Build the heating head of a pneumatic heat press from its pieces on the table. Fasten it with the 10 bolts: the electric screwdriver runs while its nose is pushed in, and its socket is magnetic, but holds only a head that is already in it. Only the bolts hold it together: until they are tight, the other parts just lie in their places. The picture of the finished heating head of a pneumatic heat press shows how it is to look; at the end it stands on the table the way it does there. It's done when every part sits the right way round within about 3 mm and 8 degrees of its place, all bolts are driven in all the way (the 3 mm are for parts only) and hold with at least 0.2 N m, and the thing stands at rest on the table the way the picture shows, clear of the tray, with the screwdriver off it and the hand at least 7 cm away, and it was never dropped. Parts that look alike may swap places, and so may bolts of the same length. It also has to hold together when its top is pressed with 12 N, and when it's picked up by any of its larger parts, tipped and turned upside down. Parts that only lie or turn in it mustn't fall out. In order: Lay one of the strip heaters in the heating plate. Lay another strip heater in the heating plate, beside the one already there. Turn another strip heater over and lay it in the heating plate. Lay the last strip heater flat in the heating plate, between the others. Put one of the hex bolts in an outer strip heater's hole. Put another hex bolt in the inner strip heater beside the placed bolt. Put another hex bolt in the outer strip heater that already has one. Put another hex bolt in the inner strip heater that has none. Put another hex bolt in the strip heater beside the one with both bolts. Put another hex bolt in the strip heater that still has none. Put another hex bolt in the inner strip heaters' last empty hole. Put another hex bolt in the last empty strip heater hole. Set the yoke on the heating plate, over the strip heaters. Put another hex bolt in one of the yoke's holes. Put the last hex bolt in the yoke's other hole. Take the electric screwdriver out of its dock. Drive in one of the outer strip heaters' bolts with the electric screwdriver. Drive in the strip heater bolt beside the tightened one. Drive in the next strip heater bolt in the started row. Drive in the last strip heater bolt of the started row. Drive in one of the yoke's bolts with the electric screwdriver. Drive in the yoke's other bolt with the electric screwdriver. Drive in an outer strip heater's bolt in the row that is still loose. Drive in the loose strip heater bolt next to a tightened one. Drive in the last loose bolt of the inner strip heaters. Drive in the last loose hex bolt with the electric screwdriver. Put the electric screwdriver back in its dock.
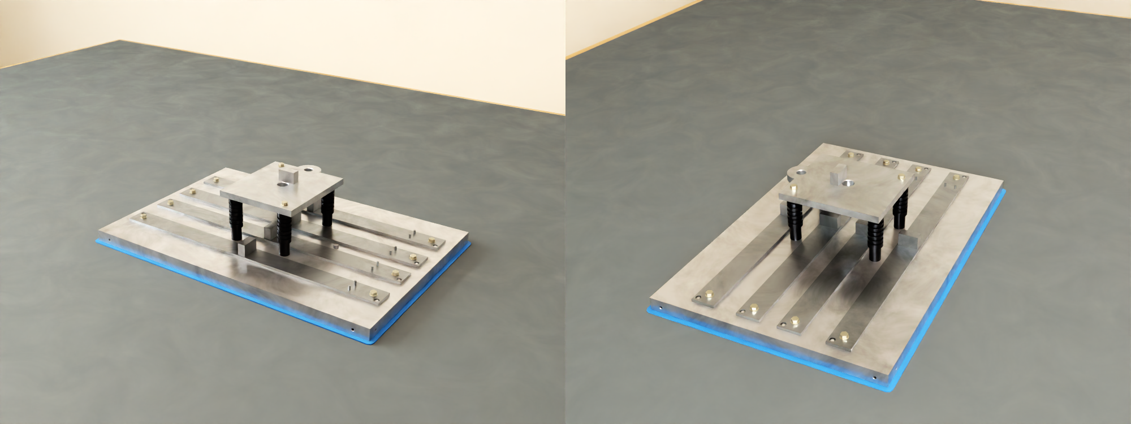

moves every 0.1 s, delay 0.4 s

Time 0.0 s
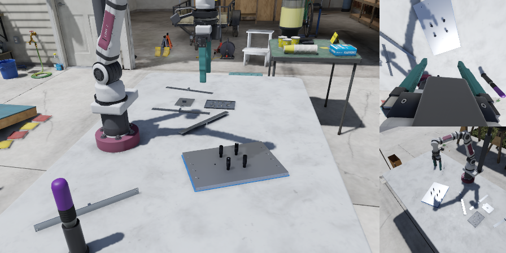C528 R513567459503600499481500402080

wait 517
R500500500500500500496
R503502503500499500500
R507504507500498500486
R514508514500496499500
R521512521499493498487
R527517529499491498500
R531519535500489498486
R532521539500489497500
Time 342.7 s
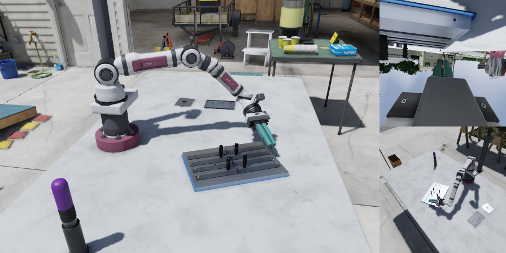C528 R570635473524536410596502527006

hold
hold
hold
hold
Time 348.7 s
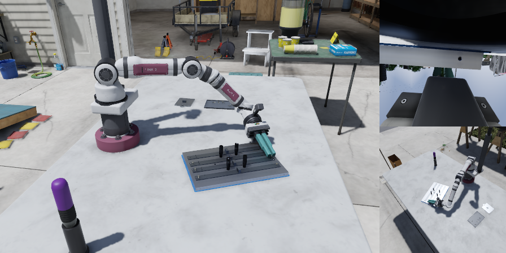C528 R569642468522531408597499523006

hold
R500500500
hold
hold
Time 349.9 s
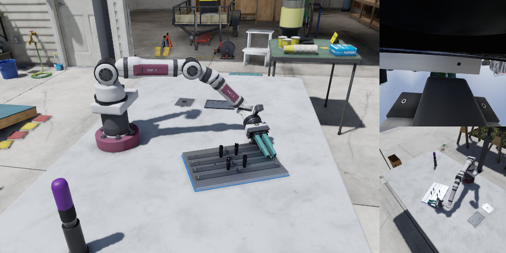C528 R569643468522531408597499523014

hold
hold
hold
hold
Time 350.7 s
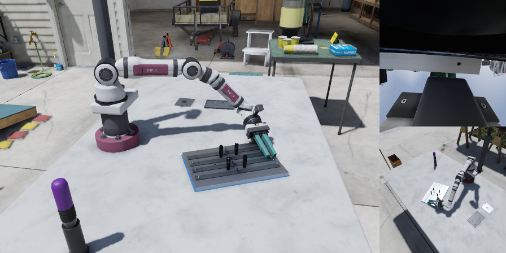C528 R569643468522531408597499523014

hold
hold
hold
hold
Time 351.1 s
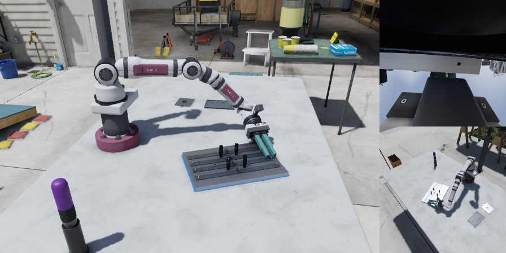C528 R569643468522531408597499523014

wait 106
R500499500
R500496501500500499500
R501492504502500498500
R503488512504500495500
R505487522508500491500
R506488535512499487500
R506490544516499484500
R506494551519500482500
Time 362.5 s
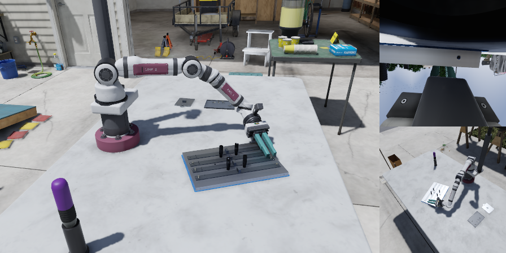C528 R569642468522531408597498523014

R505496554521502482500
R503495556522503483500
R501495558523503484500
R498496559524504485500
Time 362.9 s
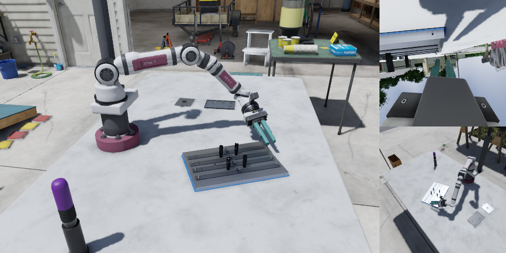C528 R572636482530541414595477522014

R496498559524506487500
R493499558524507489500
R491500558525508491500
R488499556525509492500
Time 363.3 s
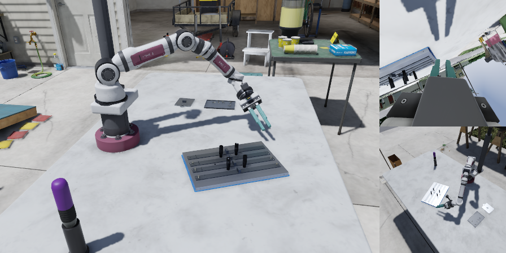C528 R573633506541557428586449508014

R485499555524509494500
R482501556524510496500
R480503556524511498500
R478504555523512500500
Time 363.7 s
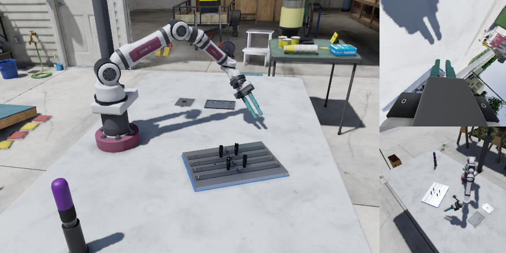C528 R570631530545571446575437480014

R475505553522513502500
R472505552522514503500
R470504551521515505500
R468504550519515507500
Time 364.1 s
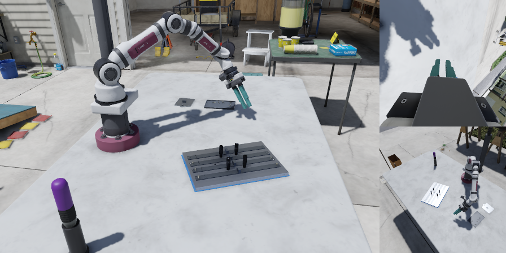C528 R562630552545583466566444450014

R466505549518515508500
R463507547516516510500
R464508542514515511500
R469510535511513510500
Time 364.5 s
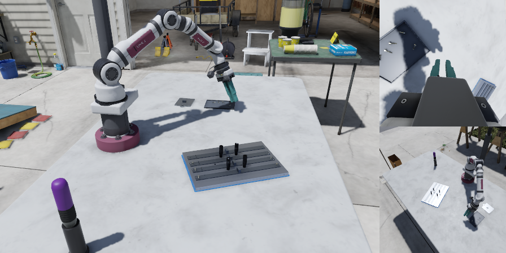C528 R551632572537592484554465424014

R476512525508510508500
R485513516505506505500
R493512508503503503500
R497510503
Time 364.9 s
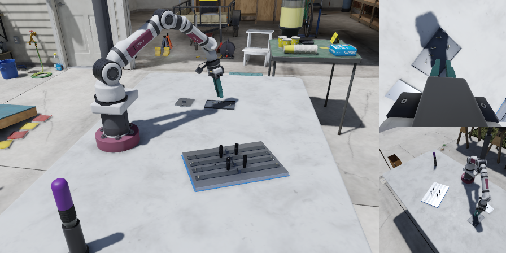C528 R536634590523597498538489408014

R499506501
R500503500
hold
hold
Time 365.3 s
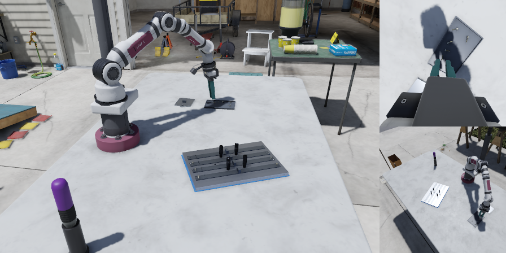C528 R529639597516599503529498404014

hold
hold
hold
hold
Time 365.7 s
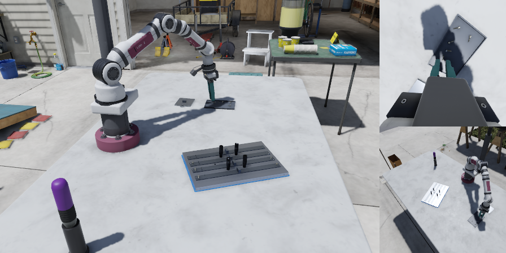C528 R529641598515599504528499404014

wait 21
R500502500500501500503
R500505500500502500500
R500507500500502500495
R500507500
R500505500
R500504500
R499503500
R499503500
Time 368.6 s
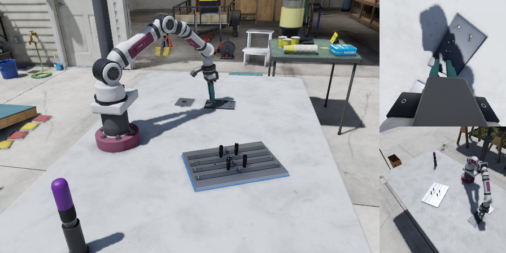C528 R529643598515599503526499404017

hold
R500502499
R500502500500500500488
R500501500
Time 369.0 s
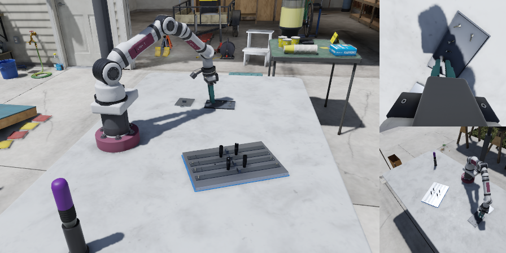C528 R529645598515599503526499403012

hold
hold
hold
hold
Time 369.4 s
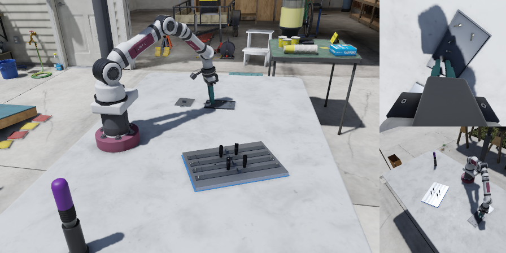C528 R529645597515599503526499403012

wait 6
R501499499
R501496499
R502491495499499499500
R505486487497498499500
R508483477495497498500
R511484465492495496500
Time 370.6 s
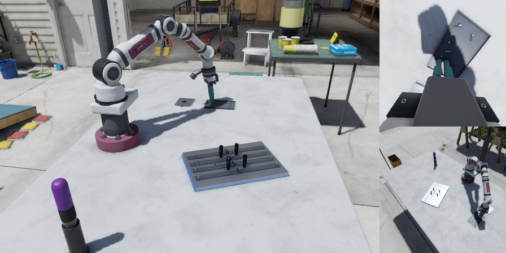C528 R529645597515599503526499403006

R513487457488493496500
R514489450486493496500
R512492446484492497500
R510494443483492498500
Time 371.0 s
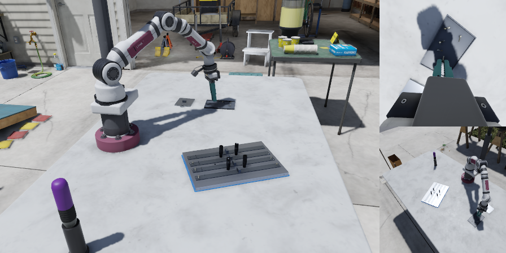C528 R531640592517599501529496404006

R507494442482492499500
R505494441482492500500
R502495441481493502500
R499494441481494505500
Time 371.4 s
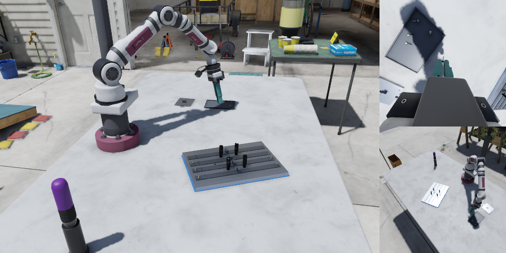C528 R537635570523596484539475411006

R495493442481494507500
R490494442481494508500
R486495442480494510500
R484496443480495512500
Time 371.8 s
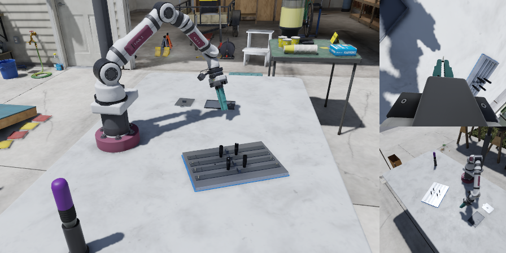C528 R539633549526591466548458423006

R481498444481496515500
R478499445481496517500
R476499448482497519500
R473498450483498521500
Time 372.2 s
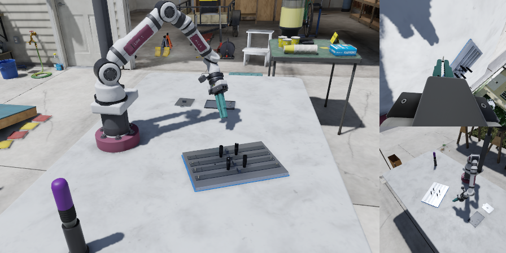C528 R535631523519580443561445443006

R469499452484499523500
R467500455485501525500
R465502457487502527500
R461502460489503529500
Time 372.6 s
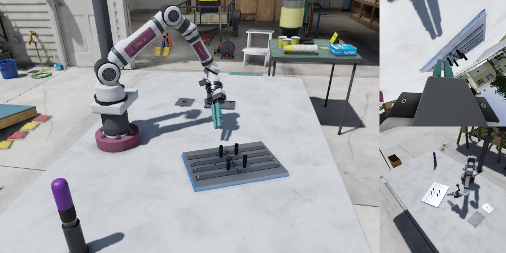C528 R526631501504567425577451460006

R463504466491503527500
R469507474493504523500
R478510483495503516500
R487511490497502510500
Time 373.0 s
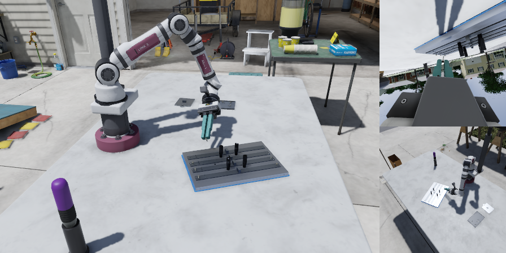C528 R514633484485551415590471467006

R494510496
R498507499
R500504500
hold
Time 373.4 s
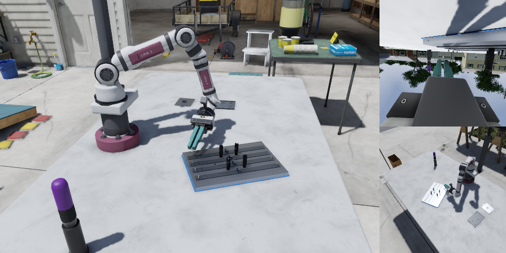C528 R501637472466532412593498464006

hold
hold
hold
hold
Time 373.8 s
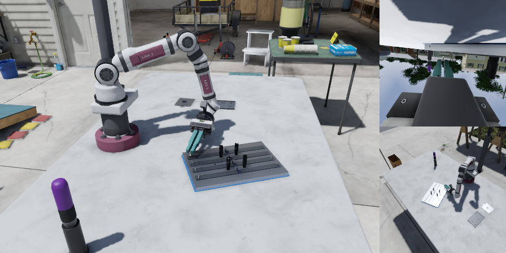C528 R500639471465531412593500463006

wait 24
R500502500501500501500
R500504501501500502500
R500505501
hold
R500502500
hold
R500501500
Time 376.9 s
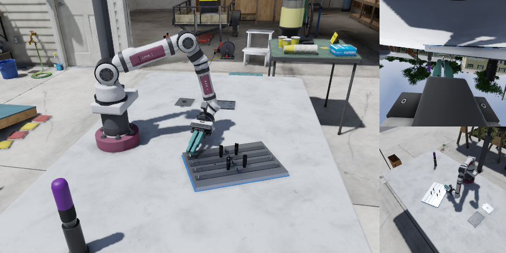C528 R500641471465531412593502463006

R500501500
R500501500
hold
R500501500
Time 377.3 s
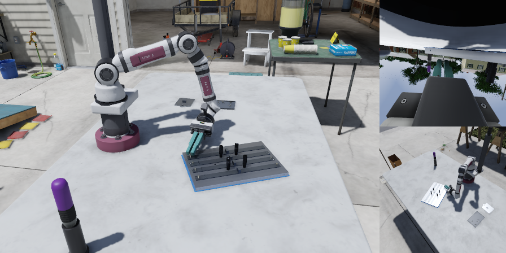C528 R500641471465532412593502463006

hold
hold
R500500499
hold
R500500500
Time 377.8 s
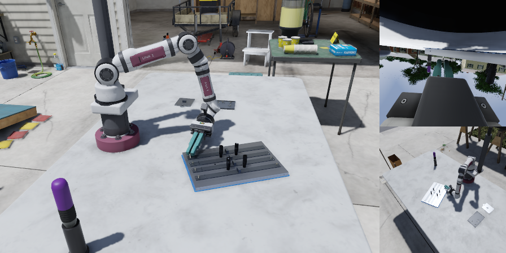C528 R500642471465532412593502463006

hold
R501501500
hold
R500500499
R500500499500499500500
R500501499
hold
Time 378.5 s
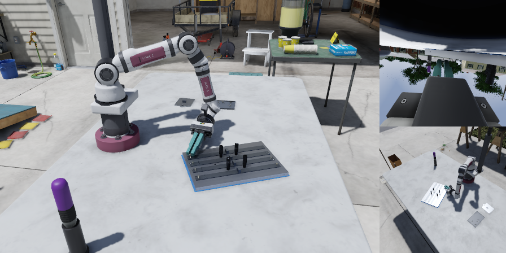C528 R500642471464531412593502463006

R500501499
hold
hold
hold
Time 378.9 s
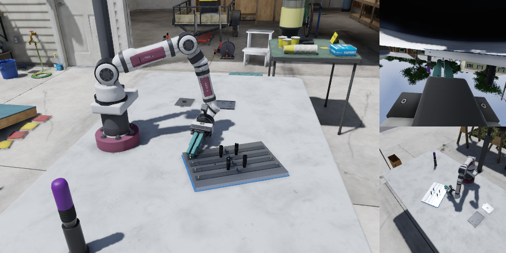C528 R500642471465532412593502464006

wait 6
R500501499
R500502499
R500502500
R500502500500500500514
R500501500500500500508
hold
hold
hold
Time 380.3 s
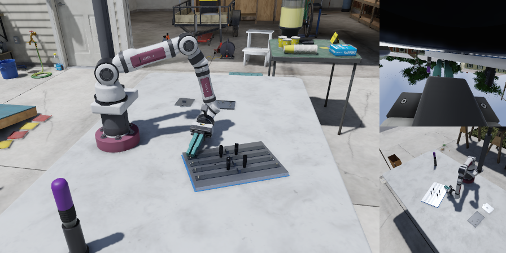C528 R500643471465531412593502464006

hold
hold
hold
hold
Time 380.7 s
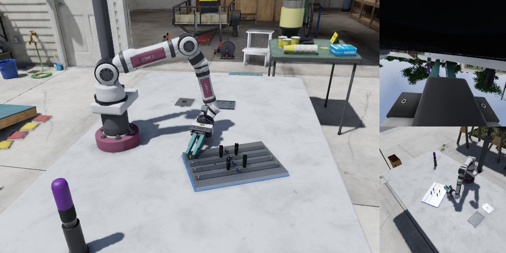C528 R500643471465531412593502464014

hold
hold
hold
hold
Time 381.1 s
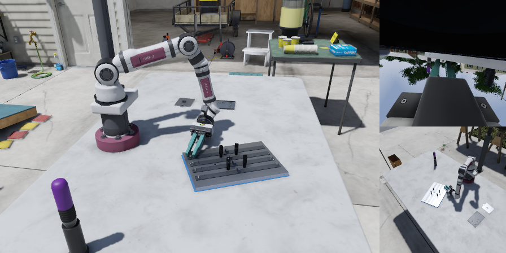C528 R500643471465531412593502464014

hold
hold
hold
hold
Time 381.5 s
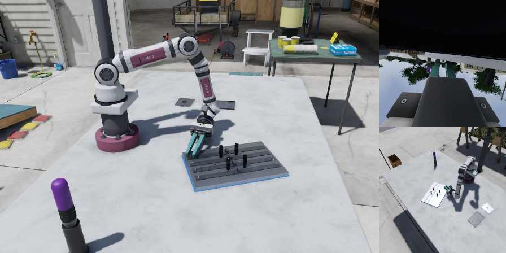C528 R500643471465531412593502464014

hold
hold
hold
hold
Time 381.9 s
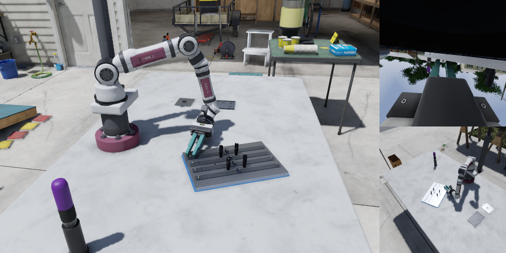C528 R500643471465531412593502464014

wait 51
R500498500
R501494500
R504490502500500496500
R508487505500501491500
R515487510500501483500
R523489515500501476500
R528492520501503470500
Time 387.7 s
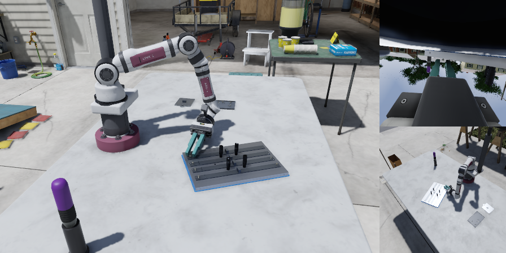C528 R500642471465532412593502464014

R530495524503505467500
R531496529504506466500
R531496532506507466500
R530497534508509467500
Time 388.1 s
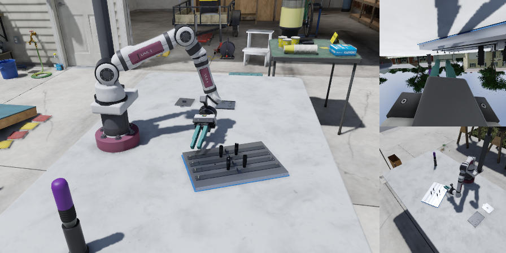C528 R506637475472539412591481463014

R530498536509510468500
R529498538511512468500
R526498541512514469500
R525498544514516471500
